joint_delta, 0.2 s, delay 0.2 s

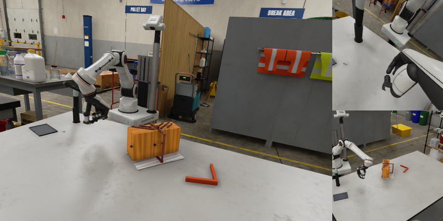R joints -26 39 68 -134 -129 58, 569 219 82, 16 -6 -99, -95 -28 -14, 0, tips 24 53 154, 26 81 157, 9 62 105, -14 57 94, -30 55 85. Torso joints 356. Base. Camera 1163 1080 503, -81 -51 -30, -56 82 10

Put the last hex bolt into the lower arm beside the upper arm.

R547530512382525387500t500500500i500500500m500500500r500500500l500500500 B500500500
